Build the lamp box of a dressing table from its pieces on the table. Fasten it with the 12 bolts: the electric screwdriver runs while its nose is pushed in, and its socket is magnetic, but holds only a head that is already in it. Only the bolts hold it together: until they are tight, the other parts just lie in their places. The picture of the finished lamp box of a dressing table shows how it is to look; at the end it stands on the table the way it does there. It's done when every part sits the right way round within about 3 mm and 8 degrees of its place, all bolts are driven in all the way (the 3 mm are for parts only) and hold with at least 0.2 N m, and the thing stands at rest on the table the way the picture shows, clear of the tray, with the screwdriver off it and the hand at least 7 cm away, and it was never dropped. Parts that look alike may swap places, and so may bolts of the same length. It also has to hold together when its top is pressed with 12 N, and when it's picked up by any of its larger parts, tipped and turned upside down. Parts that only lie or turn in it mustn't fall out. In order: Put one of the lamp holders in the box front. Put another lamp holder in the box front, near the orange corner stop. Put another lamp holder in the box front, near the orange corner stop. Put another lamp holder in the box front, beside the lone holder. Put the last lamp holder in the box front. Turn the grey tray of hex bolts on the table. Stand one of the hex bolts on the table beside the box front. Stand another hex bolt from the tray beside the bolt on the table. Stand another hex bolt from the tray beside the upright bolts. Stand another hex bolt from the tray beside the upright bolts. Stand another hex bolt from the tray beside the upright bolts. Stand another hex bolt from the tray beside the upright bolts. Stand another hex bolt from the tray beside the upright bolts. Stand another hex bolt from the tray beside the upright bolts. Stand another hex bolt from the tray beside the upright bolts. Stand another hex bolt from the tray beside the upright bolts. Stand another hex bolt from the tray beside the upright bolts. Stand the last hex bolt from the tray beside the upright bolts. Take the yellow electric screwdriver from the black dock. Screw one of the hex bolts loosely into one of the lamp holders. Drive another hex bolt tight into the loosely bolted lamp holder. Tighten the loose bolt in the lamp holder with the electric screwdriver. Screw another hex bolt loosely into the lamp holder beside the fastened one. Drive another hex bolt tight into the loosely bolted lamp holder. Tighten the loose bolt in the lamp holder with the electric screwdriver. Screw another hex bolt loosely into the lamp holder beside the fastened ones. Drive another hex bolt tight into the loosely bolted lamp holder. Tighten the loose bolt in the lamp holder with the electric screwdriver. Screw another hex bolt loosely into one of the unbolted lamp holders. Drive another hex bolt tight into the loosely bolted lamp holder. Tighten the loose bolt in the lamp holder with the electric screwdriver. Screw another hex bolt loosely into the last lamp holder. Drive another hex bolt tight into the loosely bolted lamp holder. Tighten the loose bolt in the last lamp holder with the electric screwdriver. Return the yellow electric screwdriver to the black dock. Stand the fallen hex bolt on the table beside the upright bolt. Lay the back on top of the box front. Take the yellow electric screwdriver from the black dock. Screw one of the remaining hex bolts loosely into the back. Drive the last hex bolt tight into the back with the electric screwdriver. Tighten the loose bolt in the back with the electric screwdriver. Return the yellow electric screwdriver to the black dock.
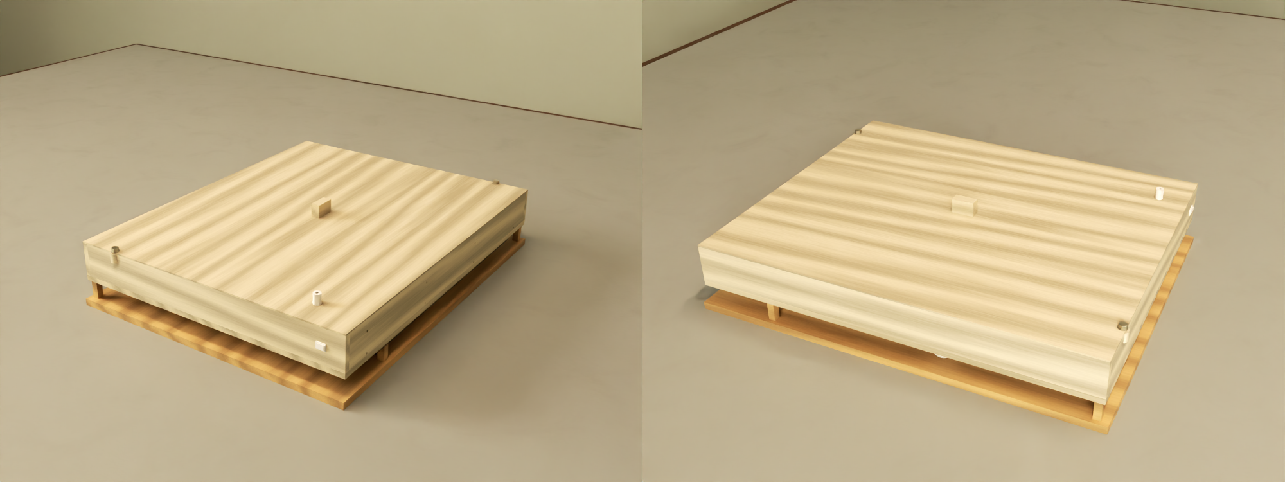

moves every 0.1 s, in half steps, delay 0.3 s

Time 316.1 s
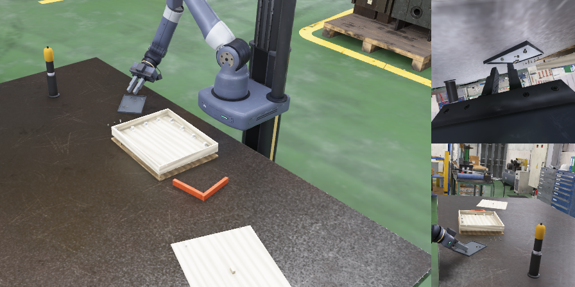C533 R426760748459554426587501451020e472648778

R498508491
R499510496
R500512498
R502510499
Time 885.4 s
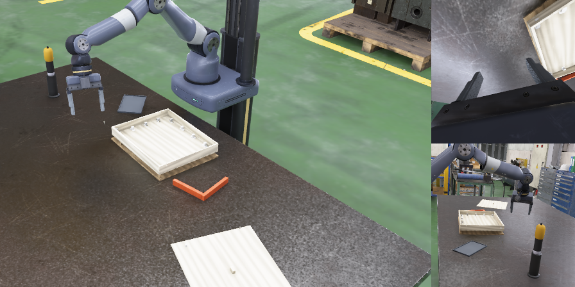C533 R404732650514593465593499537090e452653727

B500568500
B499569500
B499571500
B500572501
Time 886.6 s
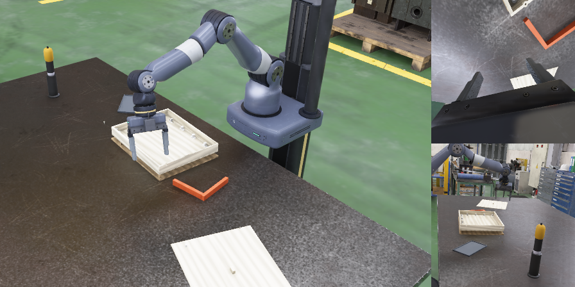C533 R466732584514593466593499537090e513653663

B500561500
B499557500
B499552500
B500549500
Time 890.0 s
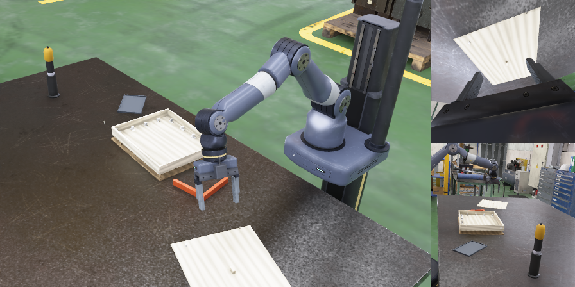C533 R516732531514593466593499537090e564652610

R509520480500500500460
R513528470500498500500
R521540458
R523550446
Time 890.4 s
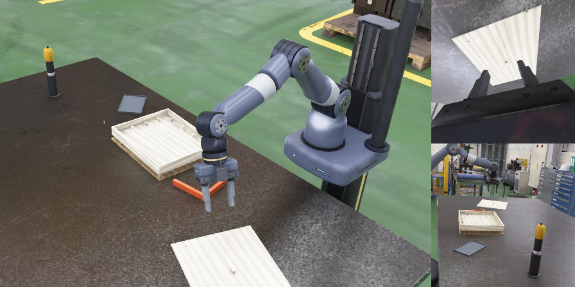C533 R516734530515593466593499537054e564654608

R527558441500500500500
R527560439
R525556440
R524554444498500501500
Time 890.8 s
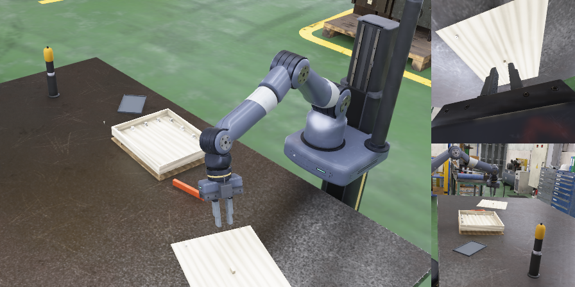C533 R520743520515593466592499538023e563661601

R519546457
R513538472498500501500
R503530488
R501524496
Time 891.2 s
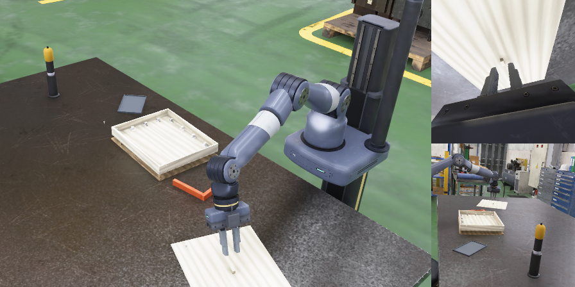C533 R525756507515593466592499538023e564674592

R500516500
R501508502
hold
hold
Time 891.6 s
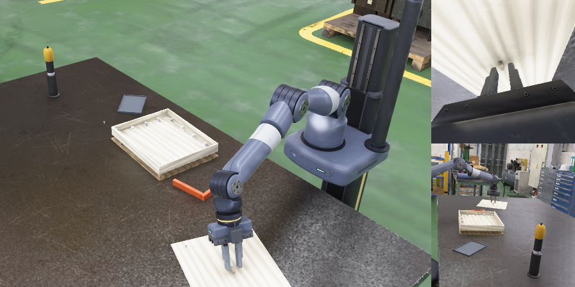C533 R527763503514593466592500538023e564681589

R500498502
hold
hold
hold
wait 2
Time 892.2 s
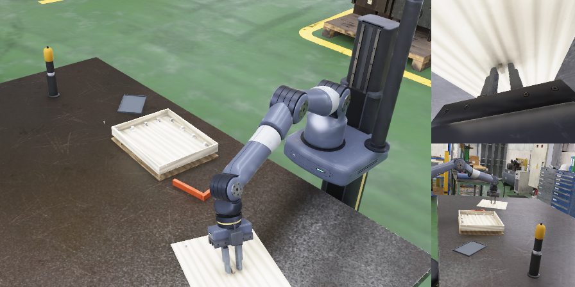C533 R527765503514593466592500538023e564681589

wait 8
R500498502500500500477
hold
hold
hold
hold
hold
hold
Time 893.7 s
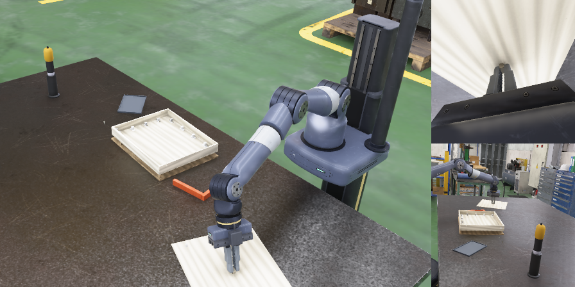C533 R527765503514593466592500538007e564681589

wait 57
R501496502
R501492502
R500480502
R500464502
R497446505
R492428515500498500500
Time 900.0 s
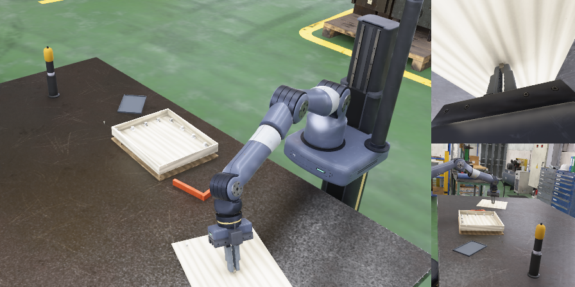C533 R527764503514593466592500538007e564681589

R481424535500496500500
R465440559500496500500
R453456577500494500500
R450468587500492500500
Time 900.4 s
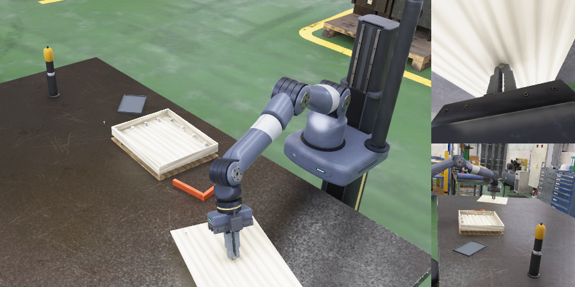C533 R526751505514593466592500539007e565675591

R449474591500492500500
R450478589500494500500
R450480589500494500500
R447482590500492500500
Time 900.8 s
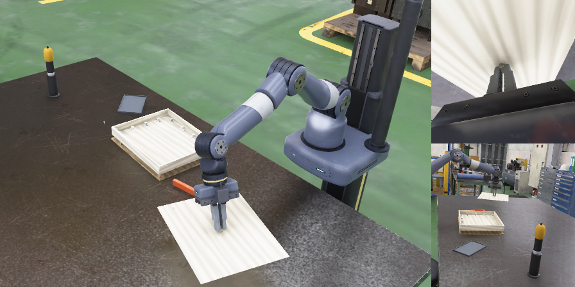C533 R516742522516593466590500543007e561664601

R445482590500492500500
R445482590500494500500
R447482590502494500500
R450484589502494500500
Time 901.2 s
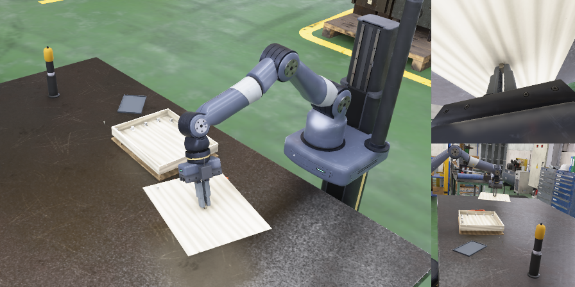C533 R504739541518593467588500548007e556658611

R450486589500494500500
R449484591500492500500
R447484590500492500500
R448486588500494500500
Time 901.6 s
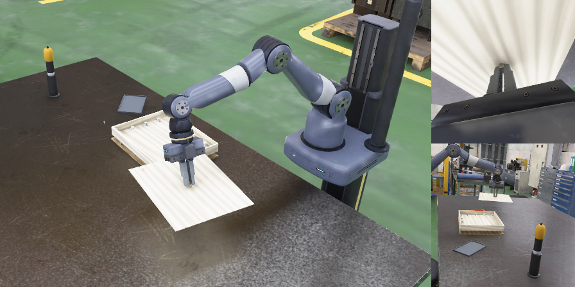C533 R493735560519593468585500552007e551656620

R450488589500494500500
R449488591502492500500
R447492590502492500500
R448496586500494500500
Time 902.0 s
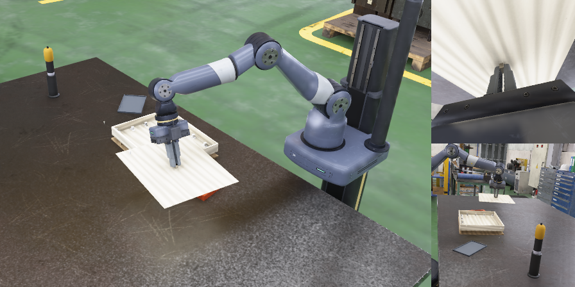C533 R481732580521593469582500557007e545657630

R453500583500494500500
R459506576500494500500
R467514560500496500500
R478520542
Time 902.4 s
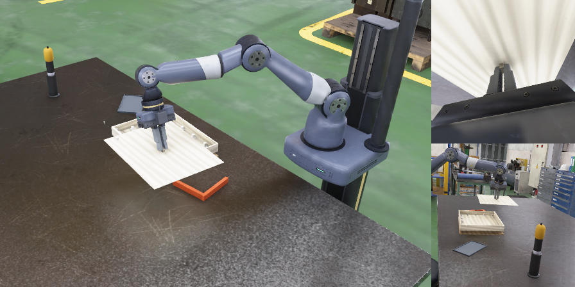C533 R470731599523593470579500561007e538663638

R489518520500498500500
R496512509
hold
R502500500
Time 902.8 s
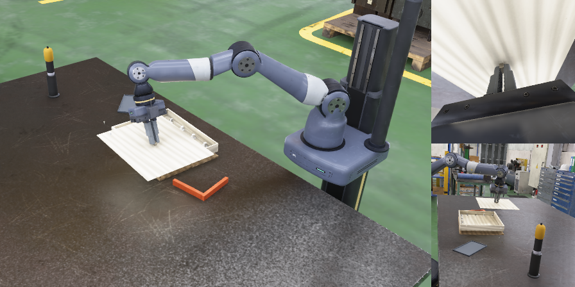C533 R463735611524593471577500563007e532671644

hold
hold
hold
hold
hold
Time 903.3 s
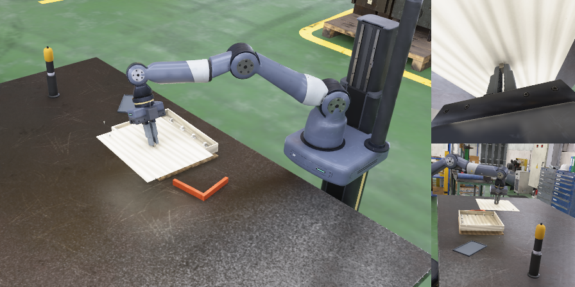C533 R463736611524593471577500564007e531673644

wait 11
R503498503
R504498507
R503500515
R505504524
R508508537
R508510551
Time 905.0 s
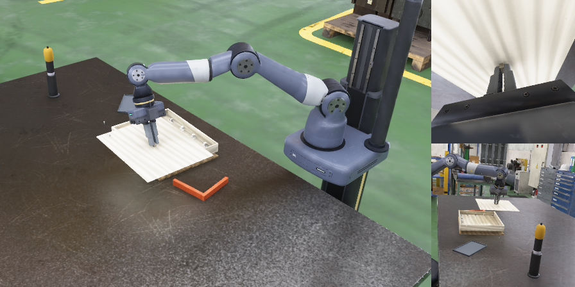C533 R463736612524593471577500564007e532672645

R508514570
R510520585
R513522598
R515520598
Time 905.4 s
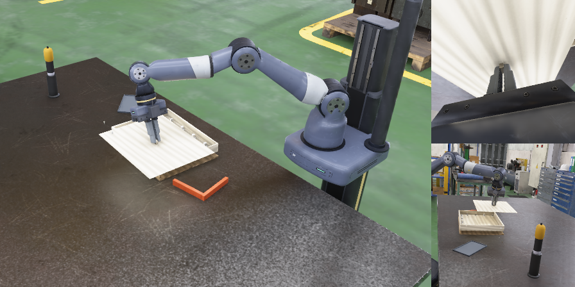C533 R464738620524593471577500564007e533669648

R512520594
R510516577
R509514558
R507512539
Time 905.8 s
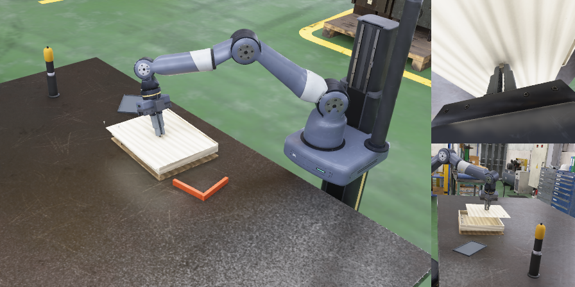C533 R467743640524592471577500564007e534665658

R504516519
R501516504
R502510499
R502504499
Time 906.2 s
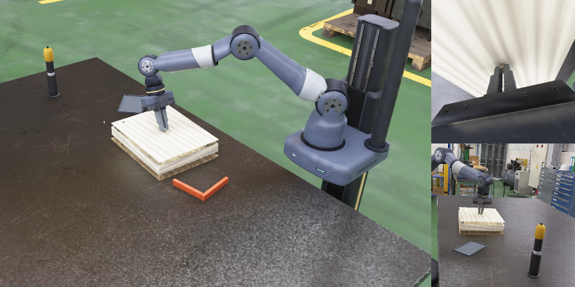C533 R468747653524593471577500564007e534665665

hold
hold
hold
hold
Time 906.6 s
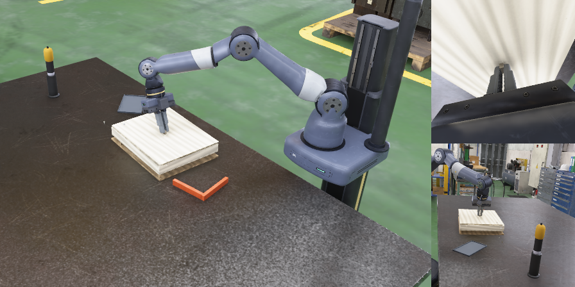C533 R468750653524593471577500564007e533666665

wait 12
R502500500
R502502500
R502502500
R502502500
R500502500
R500502500
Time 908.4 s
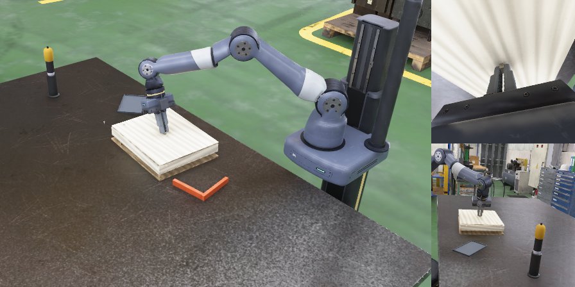C533 R468750653524593471577500564007e533666665

hold
R502500500500500502500
hold
hold
